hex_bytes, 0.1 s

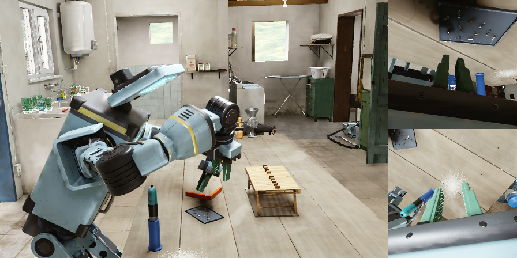R 70 352 1050, -1 94 33, 65 26 -72, 32. L 10 557 1469, -46 83 -31, 45 -8 -89, 12. Base. Camera 1416, -1 20 98, 100 3 0

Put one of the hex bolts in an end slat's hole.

800800800800800800B5F81B7E38A484779C809E99800800800
